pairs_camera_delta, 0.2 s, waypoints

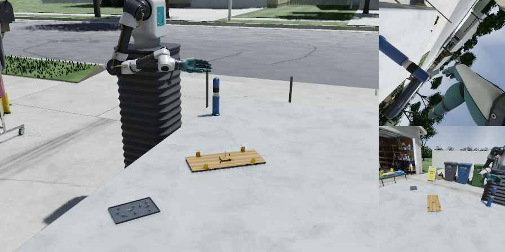R 86 -301 2032, 90 21 -39, 43 -21 88, 96, tips 15 -12 123, 21 106 124, 4 106 125, -13 107 121, -27 102 104. Base. Camera 692, -1 -94 -35

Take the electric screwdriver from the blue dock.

position x=+0 y=+0 z=+0 rotation rx=+0.0 ry=+0.0 rz=+0.0 index index_x=+0 index_y=-1 index_z=+0 middle middle_x=+0 middle_y=-1 middle_z=+0 ring ring_x=+0 ring_y=+0 ring_z=+0 little little_x=-1 little_y=+2 little_z=-1 | base forward=-9 left=+26 turn_left=+0.0
